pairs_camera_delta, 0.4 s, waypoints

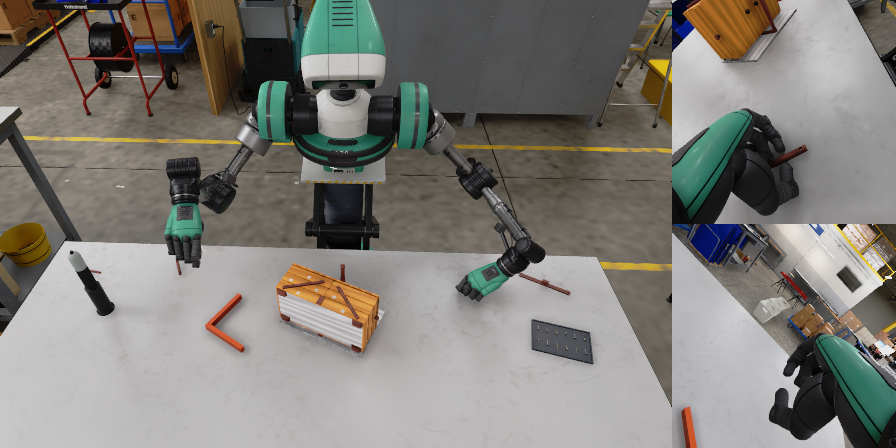R -313 91 1015, 0 93 38, 20 37 -91, 8, tips 17 31 106, 18 63 108, 7 43 74, -10 40 66, -22 39 59. L 396 196 1325, -6 58 82, 94 -25 24, 6, tips 18 -32 106, 19 -63 108, 6 -43 74, -10 -39 65, -21 -39 59. Base. Camera 1053, -1 -73 -69

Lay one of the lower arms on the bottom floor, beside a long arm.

R: position x=+0 y=+0 z=+0 grip=+1 thumb thumb_x=+0 thumb_y=+0 thumb_z=+0 index index_x=+0 index_y=+0 index_z=+0 middle middle_x=+0 middle_y=+0 middle_z=+0 ring ring_x=+0 ring_y=+0 ring_z=+0 little little_x=+0 little_y=+0 little_z=+0 | L: position x=+0 y=+1 z=+1 grip=-3 thumb thumb_x=+0 thumb_y=-2 thumb_z=-1 index index_x=+0 index_y=+3 index_z=-1 middle middle_x=+0 middle_y=+0 middle_z=-2 ring ring_x=+0 ring_y=+0 ring_z=+0 little little_x=+0 little_y=+0 little_z=+0 | base forward=+0 left=+0 turn_left=+0.0
